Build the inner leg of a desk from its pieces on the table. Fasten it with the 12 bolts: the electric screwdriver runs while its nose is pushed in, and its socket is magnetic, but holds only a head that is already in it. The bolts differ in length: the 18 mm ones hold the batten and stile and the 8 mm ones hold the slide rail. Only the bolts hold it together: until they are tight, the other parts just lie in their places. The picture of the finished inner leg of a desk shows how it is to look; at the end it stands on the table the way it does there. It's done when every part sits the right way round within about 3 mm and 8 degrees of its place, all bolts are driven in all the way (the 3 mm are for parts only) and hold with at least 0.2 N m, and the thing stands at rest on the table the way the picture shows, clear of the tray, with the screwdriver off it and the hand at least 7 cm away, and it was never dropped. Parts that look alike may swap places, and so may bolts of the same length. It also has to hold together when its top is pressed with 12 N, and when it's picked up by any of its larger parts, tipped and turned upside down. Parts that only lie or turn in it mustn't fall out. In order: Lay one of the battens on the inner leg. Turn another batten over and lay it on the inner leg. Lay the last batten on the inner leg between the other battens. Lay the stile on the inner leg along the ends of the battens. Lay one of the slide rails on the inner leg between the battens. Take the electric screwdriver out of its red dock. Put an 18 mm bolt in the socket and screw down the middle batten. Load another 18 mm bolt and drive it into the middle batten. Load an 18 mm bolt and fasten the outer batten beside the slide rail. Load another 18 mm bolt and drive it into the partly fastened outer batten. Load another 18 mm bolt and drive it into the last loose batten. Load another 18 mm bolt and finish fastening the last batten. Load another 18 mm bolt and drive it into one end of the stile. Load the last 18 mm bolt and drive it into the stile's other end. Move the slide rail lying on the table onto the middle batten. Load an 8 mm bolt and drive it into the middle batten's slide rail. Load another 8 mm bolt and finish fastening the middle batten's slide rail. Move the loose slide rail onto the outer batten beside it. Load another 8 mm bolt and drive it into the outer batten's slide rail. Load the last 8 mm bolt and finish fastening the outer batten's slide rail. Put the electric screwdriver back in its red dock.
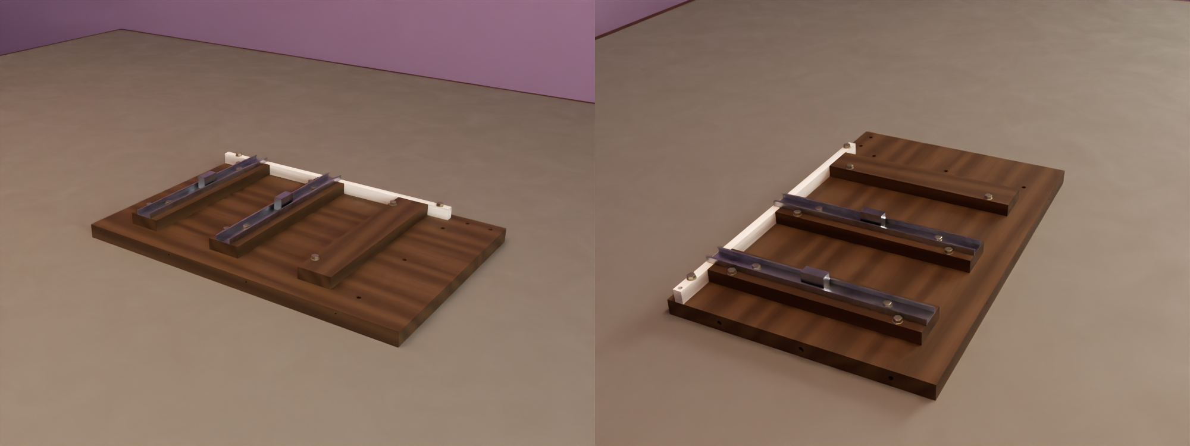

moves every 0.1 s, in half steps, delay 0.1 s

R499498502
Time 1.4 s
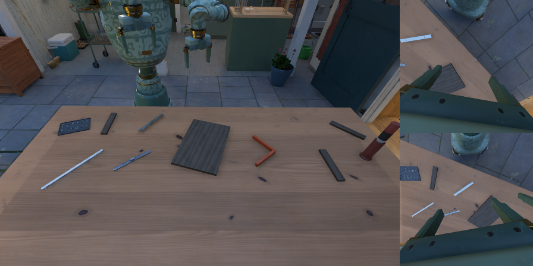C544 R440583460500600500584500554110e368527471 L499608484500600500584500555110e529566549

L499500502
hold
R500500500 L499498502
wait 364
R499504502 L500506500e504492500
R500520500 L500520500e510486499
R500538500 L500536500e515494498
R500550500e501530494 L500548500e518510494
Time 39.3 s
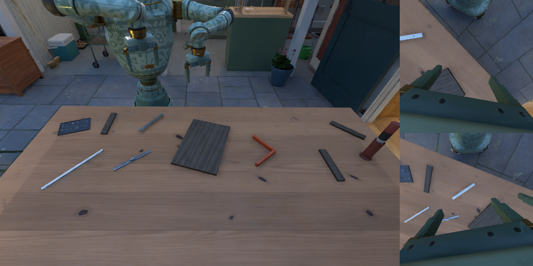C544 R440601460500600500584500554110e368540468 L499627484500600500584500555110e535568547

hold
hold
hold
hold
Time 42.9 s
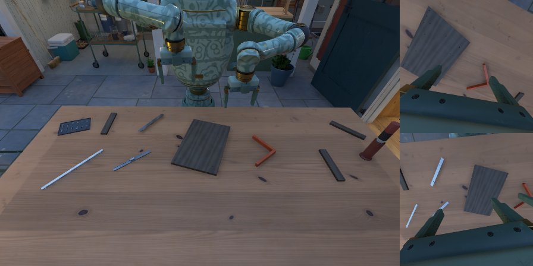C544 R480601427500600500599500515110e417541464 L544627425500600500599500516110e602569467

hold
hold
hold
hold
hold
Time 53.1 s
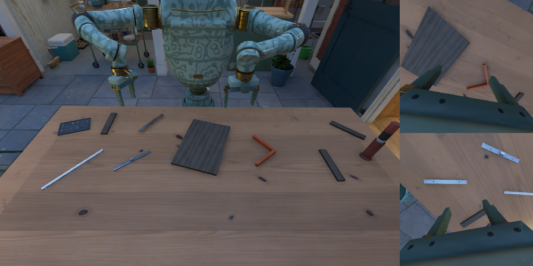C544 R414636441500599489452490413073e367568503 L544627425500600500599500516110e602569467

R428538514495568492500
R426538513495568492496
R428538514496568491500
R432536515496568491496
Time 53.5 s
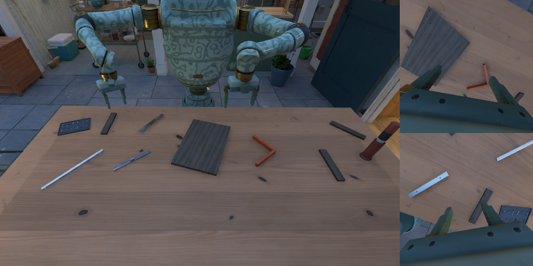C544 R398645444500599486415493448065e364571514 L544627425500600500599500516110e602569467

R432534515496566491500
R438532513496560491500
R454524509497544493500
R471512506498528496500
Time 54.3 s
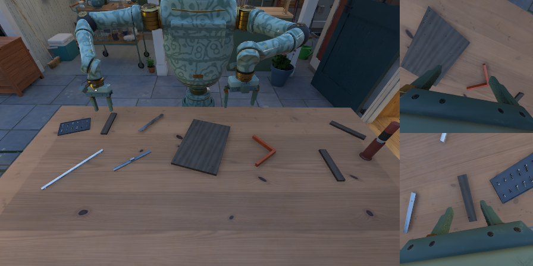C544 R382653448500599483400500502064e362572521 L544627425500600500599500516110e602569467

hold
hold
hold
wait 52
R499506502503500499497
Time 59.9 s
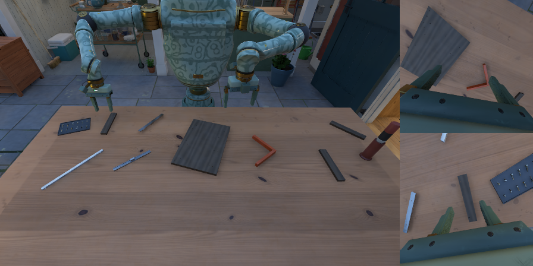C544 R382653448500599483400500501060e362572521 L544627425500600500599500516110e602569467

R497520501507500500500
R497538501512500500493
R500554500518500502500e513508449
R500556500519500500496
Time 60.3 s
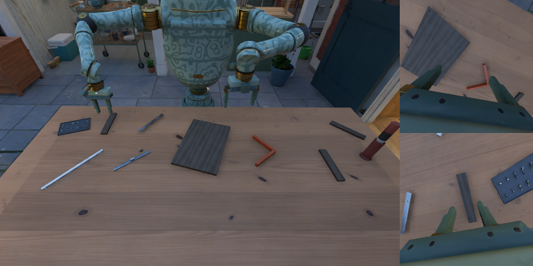C544 R382659448500599490400500501050e364574514 L544627425500600500599500516110e602569467

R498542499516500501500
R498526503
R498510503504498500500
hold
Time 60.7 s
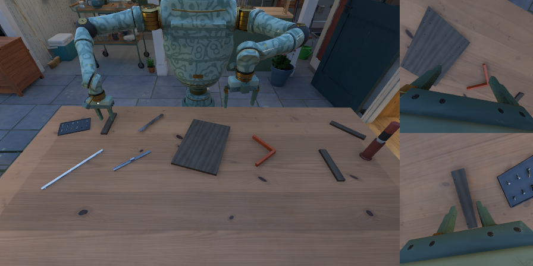C544 R382668448500600500400500501046e366576508 L544627425500600500599500516110e602569467

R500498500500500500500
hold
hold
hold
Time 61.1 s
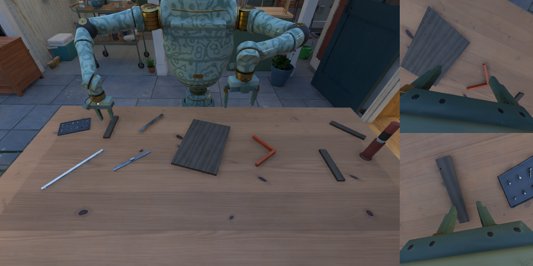C544 R382668448500600500400500500046e366576507 L544627425500600500599500516110e602569467

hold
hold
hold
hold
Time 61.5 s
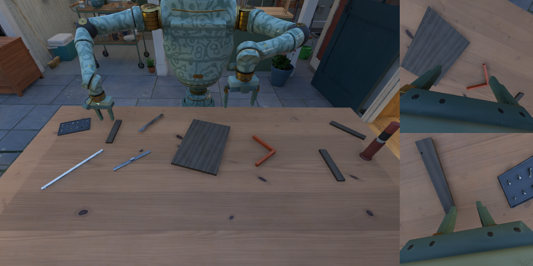C544 R382668448500600500400500500046e366576508 L544627425500600500599500516110e602569467

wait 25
R502492501
R502482501
R502464501497500501500
R499446502496500500512
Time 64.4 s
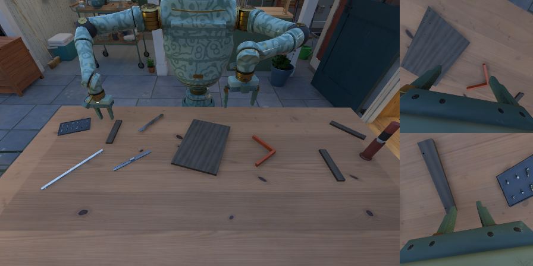C544 R382664448500600500400500500046e365574509 L544627425500600500599500516110e602569467

R498444499488500500500
R502454497481500500505
R500470496481500500500
R500486496482500498500
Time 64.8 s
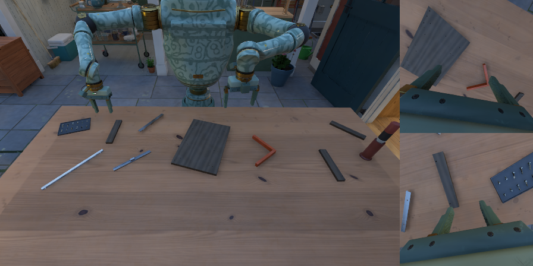C544 R382654447500599488400500500059e363572518 L544627425500600500599500516110e602569467

R501496498487500499500
hold
hold
R500500500
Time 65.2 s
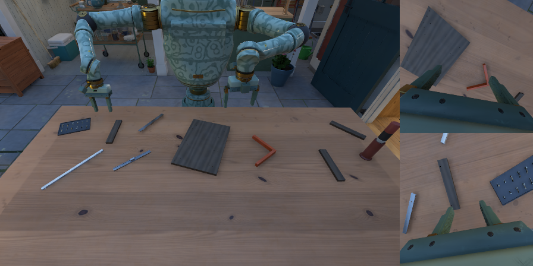C544 R382653447500598482400500500059e362572520 L544627425500600500599500516110e602569467

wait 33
R501500498501504498500
R502502497502512497500
R505504491504528493497
R509506485506546487507
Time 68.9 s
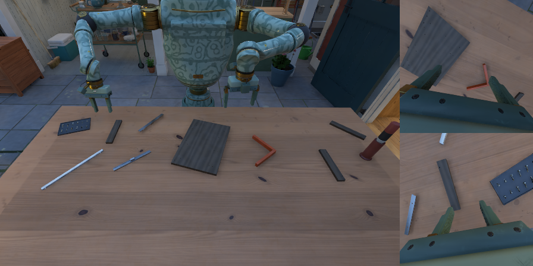C544 R382654446501599483400502507059e362572518 L544627425500600500599500516110e602569467

R510508480508556484496
R510510480510558483500
R510512480510560483497
R510510476512562484500
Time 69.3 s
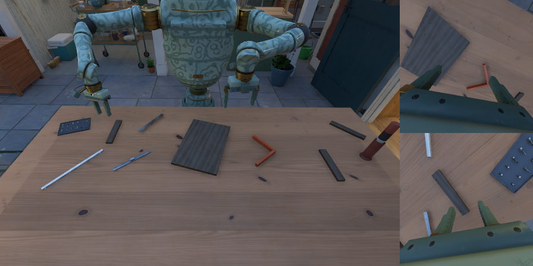C544 R384656442507599489413512548050e364574512 L544627425500600500599500516110e602569467

R510510476514564485497e513502463
R512508477514562485500
R511506479515560488497
R510508480516558489500
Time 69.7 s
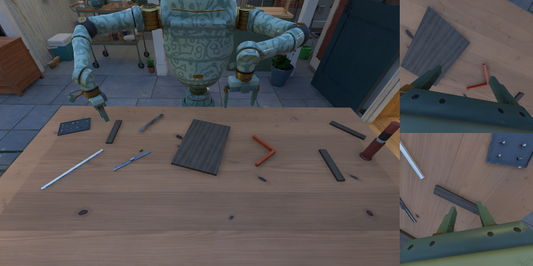C544 R387658436514599494446513583044e367575504 L544627425500600500599500516110e602569467

R508508479516558489497
R508510479518558490500
R508508484516548493500
R507504488510532495500
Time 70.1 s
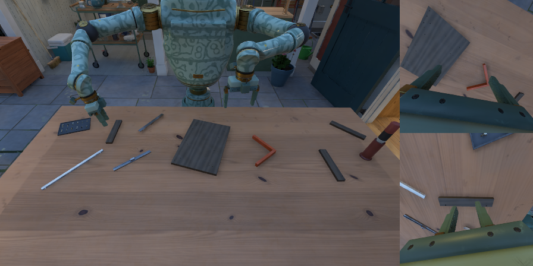C544 R389660432521598499487504599041e370578497 L544627425500600500599500516110e602569467

R505502496507518497500
R503500499503508499500
hold
R500498500
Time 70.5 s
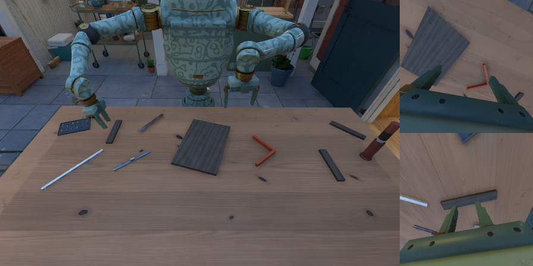C544 R390661430522597501500499600041e371578496 L544627425500600500599500516110e602569467

hold
hold
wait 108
R502500501496488502500
R502504504493474503500
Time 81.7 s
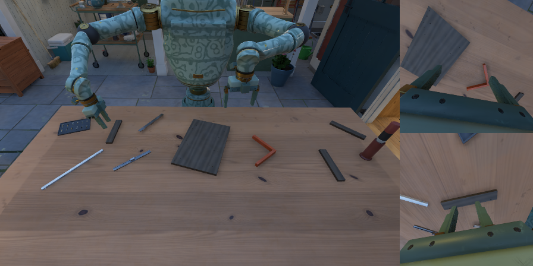C544 R390661430522598500496501600041e371578496 L544627425500600500599500516110e602569467

R504506505490456505500
R505510503488442509504
R508510502489434510500
R507510504489432510500e504492490
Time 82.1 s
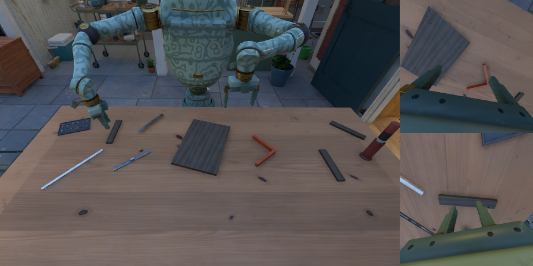C544 R391663431516599500457507590045e371578496 L544627425500600500599500516110e602569467

R507508504489434510500
R505508503492436509500
R508508502493436507500
R505508503494434510500
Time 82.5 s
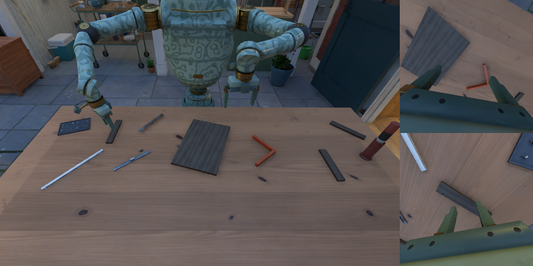C544 R392665432509600500419508558045e372577494 L544627425500600500599500516110e602569467

R507508504494432510500
R510508504496432510500
R507508504498442508500
R505506503499454506500
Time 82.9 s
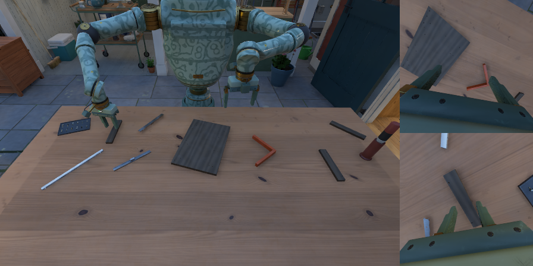C544 R393667432502600500401502512045e373577493 L544627425500600500599500516110e602569467

R503502502500472504500
R502500501
hold
hold
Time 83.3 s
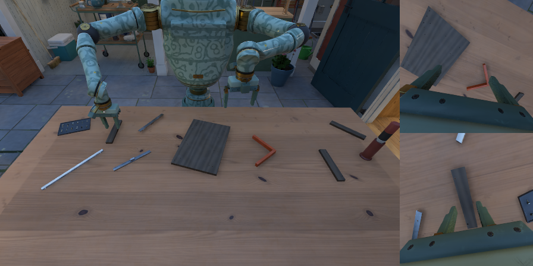C544 R394668433500600500400500500045e373577492 L544627425500600500599500516110e602569467

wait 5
R499502502
R499512502
R500522500
R500526500
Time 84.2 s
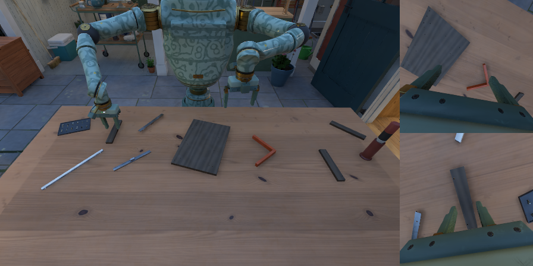C544 R393670433500600500400500500045e374578491 L544627425500600500599500516110e602569467

R500524500
R500516500
R500506500500500500460
R500502500500500500460
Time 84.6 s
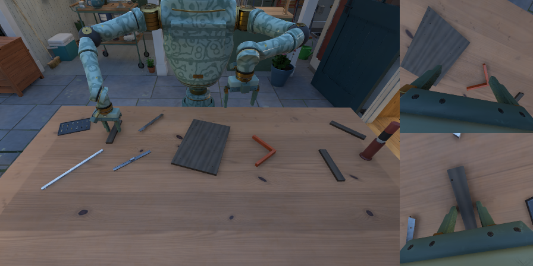C544 R393674432500600500400500500042e375580490 L544627425500600500599500516110e602569467

R499500502500500500490
R499500502500500500490
R499500502500500500490
hold
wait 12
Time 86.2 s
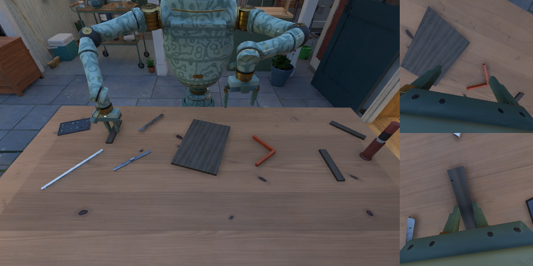C544 R393674433500600500400500500029e375580490 L544627425500600500599500516110e602569467

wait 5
L502498501
R500498500 L512496507
R500490500 L524492515500500500489
R501474498 L545488526
R503456499 L563484534500500500490
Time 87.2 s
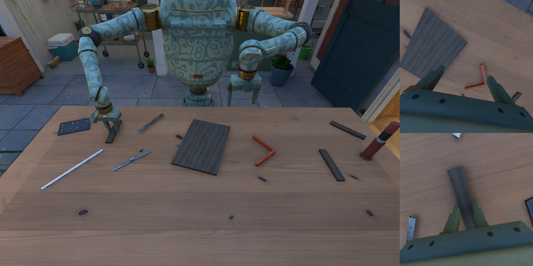C544 R393672432501600500400501500029e374579491 L549626428500600500599500516099e607568471

R510442499500504500500 L576480540
R523438500500508500500 L582478543500500500491
R547452501500520500500e502476492 L578482541
R570472501500532500500 L575486539503500499491
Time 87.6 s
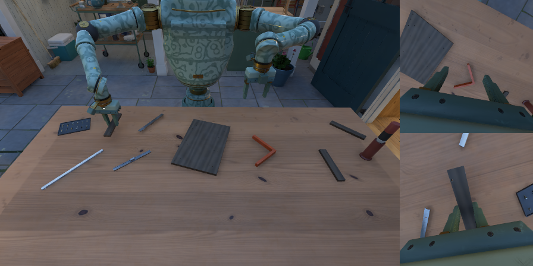C544 R399660432500600499400500508029e373574492 L566621436500600499599500516080e621566484

R585490499502540501500 L577486538503500499500
R591498497500542500500 L581482540501500498491
R593500498500540500500 L578482541
R593500498501542498500 L571484537
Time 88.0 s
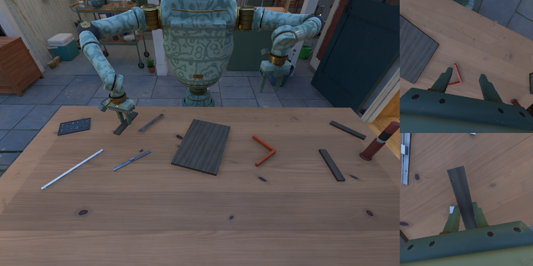C544 R418659431500600500407500537029e379575484 L583618444500600499599500516062e630566499

R595500498501544498500 L551488527
R599498495498544499500 L533492518
R596500496498544499500 L515496509
R595502498500544500500 L505498503500500500503
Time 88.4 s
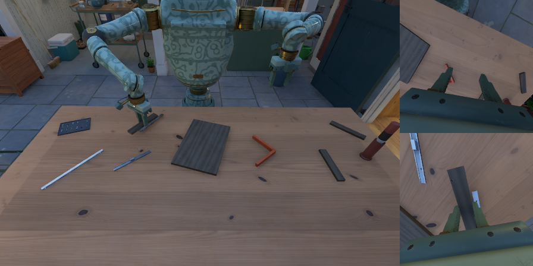C544 R439659430500600500425500566029e388578475 L591616448500600500599500516062e634566507

R597502499500544500500
R600500501500546500500e566514458 L500500500
R597500499498544499500 L499500502500500500495
R594500497498542499500
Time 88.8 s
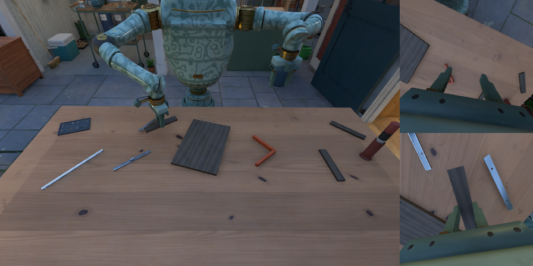C544 R461660430500600500450500587029e402582466 L591616448500600500599500516065e634566507

R593500498500542500500
R593498498500542500500 L500500500500500500505
R595498498498544499500
R596498500498546499500
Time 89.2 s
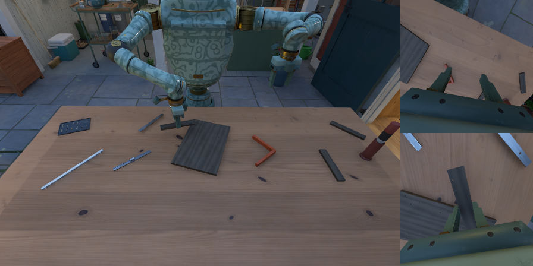C544 R481660429500600500481500598029e418586460 L591617448500600500599500516060e634566507

R594498499498544499500
R593498498499542497500
R590500499500542500500
R585500499498540499500
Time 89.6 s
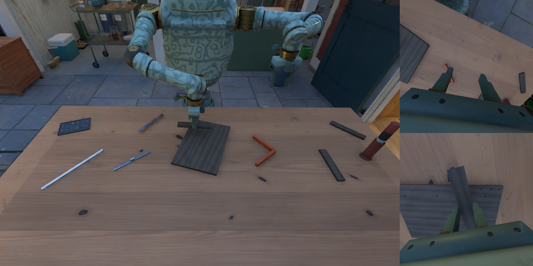C544 R501660428500600500514500599029e437590458 L591617448500600500599500516060e634566507

R564500499498530499500
R538500500498518499500
R516498501 L499498502
R504498500
